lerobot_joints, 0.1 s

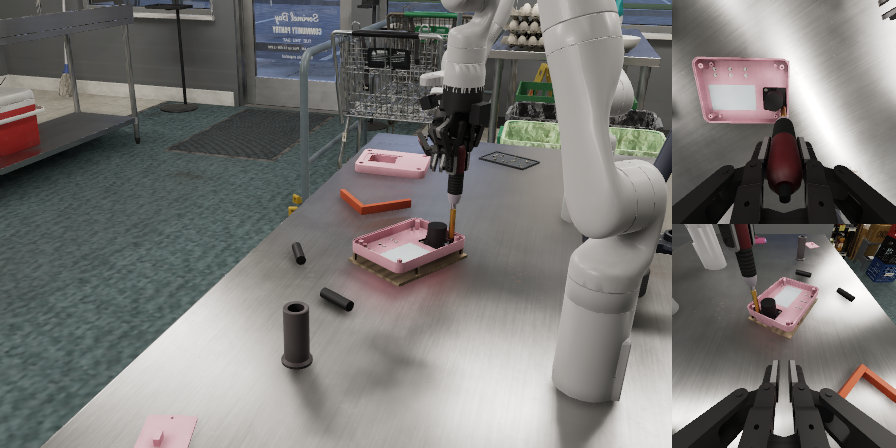R joints -53 47 -38 122 -33 45 139, 387 -244 131, 0 81 -58, 100 0 0, 10. L joints 45 25 -14 96 6 59 -30, 317 -38 202, 0 -2 -100, -50 -86 2, 29. Camera 152 1186 579, 29 -87 -39, -95 -32 0
{"right_j1.pos": -53.4, "right_j2.pos": 47.4, "right_j3.pos": -38.3, "right_j4.pos": 121.7, "right_j5.pos": -33.2, "right_j6.pos": 45.2, "right_j7.pos": 139.3, "right_grip.pos": 12, "left_j1.pos": 45.0, "left_j2.pos": 25.1, "left_j3.pos": -13.6, "left_j4.pos": 95.9, "left_j5.pos": 6.0, "left_j6.pos": 58.8, "left_j7.pos": -30.2, "left_grip.pos": 34}

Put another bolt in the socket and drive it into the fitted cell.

{"right_j1.pos": -53.4, "right_j2.pos": 47.4, "right_j3.pos": -38.3, "right_j4.pos": 121.7, "right_j5.pos": -33.2, "right_j6.pos": 45.2, "right_j7.pos": 139.3, "right_grip.pos": 12, "left_j1.pos": 45.0, "left_j2.pos": 25.2, "left_j3.pos": -13.6, "left_j4.pos": 96.0, "left_j5.pos": 6.1, "left_j6.pos": 58.7, "left_j7.pos": -30.2, "left_grip.pos": 0}
